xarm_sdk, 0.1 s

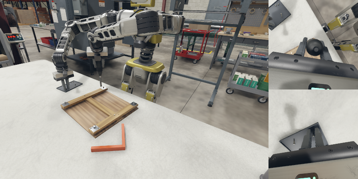R 435 -313 20, 0 0 -100, 99 -13 0, 12. L 303 -120 189, -31 -31 -90, -71 71 0, 36. Base. Camera 857 522 481, -73 -49 -48, -58 82 4
right.set_servo_cartesian([435.4, -313.3, 19.8, -179.9, -0.1, 82.5])
right.set_gripper_position(89)
left.set_servo_cartesian([302.9, -120.4, 189.1, 179.9, -25.8, -134.8])
left.set_gripper_position(276)
base.move(0.0, 0.0, 0.0)

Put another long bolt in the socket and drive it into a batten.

right.set_servo_cartesian([435.4, -313.2, 15.8, -180.0, 0.0, 82.5])
left.set_servo_cartesian([302.9, -120.4, 187.1, 179.9, -25.8, -134.8])
left.set_gripper_position(199)
base.move(-0.2, 0.0, 0.0)
